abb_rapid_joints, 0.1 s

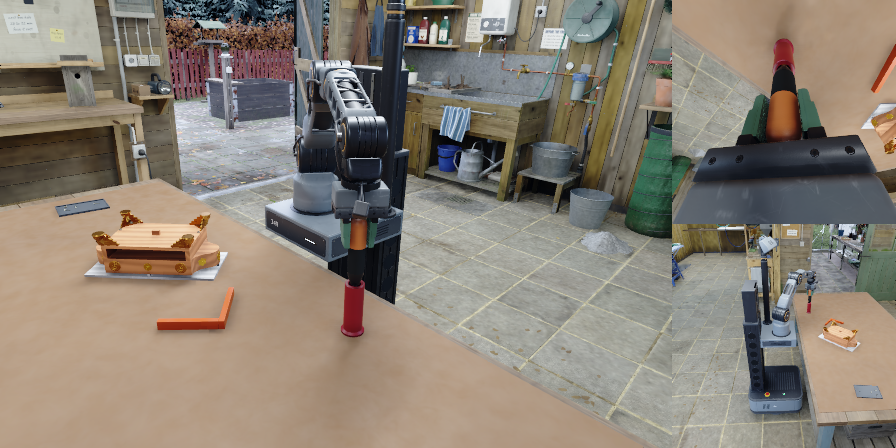R joints -58 38 68 0 74 2, 356 471 206, 0 -1 -100, 83 -56 1, 34. Torso joints 423. Base. Camera 903 994 549, -63 -67 -39, -74 68 3
MoveAbsJ [-57.9,38.1,67.7,0.0,74.0,2.2], vmax, fine, tool0;
g_MoveTo 33.8;
Set_torso [423.4];
Set_base [0.0,0.0,0.0];

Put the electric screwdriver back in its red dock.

MoveAbsJ [-57.9,38.0,67.8,0.0,73.9,2.3], vmax, fine, tool0;
g_MoveTo 19.8;
Set_base [0.1,0.0,0.0];
